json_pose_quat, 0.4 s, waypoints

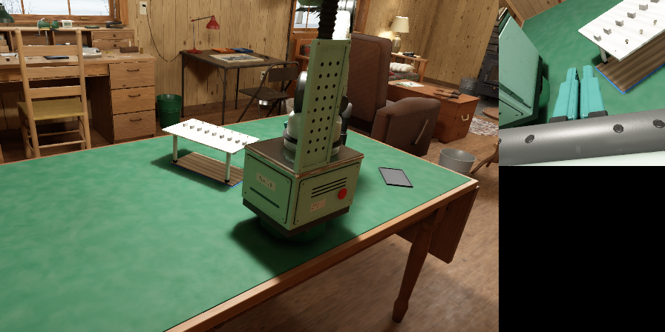R 250 -190 954, 5 96 -29, 98 -10 -17, 6. Camera -661 738 1392, 69 -58 -42, -61 -79 8
{"arm": {"position": [0.250, -0.190, 0.954], "rotation": [0.448, -0.630, -0.497, -0.394], "gripper": 0.006}}

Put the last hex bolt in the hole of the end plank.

{"arm": {"position": [0.301, -0.120, 0.949], "rotation": [0.541, -0.469, -0.520, -0.465], "gripper": 0.000}}
